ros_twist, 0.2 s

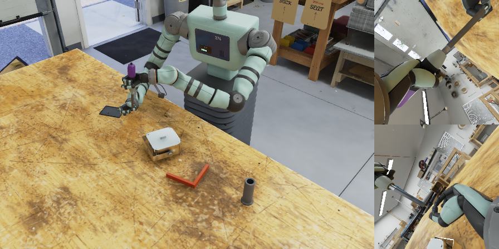R 544 -151 149, 36 89 27, 93 -37 0, 0, tips 15 32 90, 16 45 91, 5 37 60. L 597 -134 315, 97 -24 -8, 24 97 -6, 0, tips 30 -54 86, 17 -30 60, 4 -28 59. Base. Camera 1424 748 1026, -65 -45 -61, -56 83 0

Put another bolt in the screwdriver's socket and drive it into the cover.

right_twist: {linear: {x: -0.007, y: -0.010, z: -0.005}, angular: {x: 0.00, y: 0.00, z: 0.00}}
right_gripper: {position: 0.004}
right_thumb: {thumb_x: 0.002, thumb_y: -0.005, thumb_z: 0.003}
right_index: {index_x: 0.000, index_y: 0.011, index_z: 0.002}
right_middle: {middle_x: 0.000, middle_y: 0.000, middle_z: 0.000}
left_twist: {linear: {x: -0.026, y: 0.180, z: -0.056}, angular: {x: 0.12, y: -0.04, z: 0.05}}
left_gripper: {position: 0.000}
left_thumb: {thumb_x: 0.000, thumb_y: 0.000, thumb_z: 0.000}
left_index: {index_x: 0.000, index_y: 0.000, index_z: 0.000}
left_middle: {middle_x: 0.000, middle_y: 0.000, middle_z: 0.000}
cmd_vel: {linear: {x: 0.000, y: 0.000}, angular: {z: 0.00}}
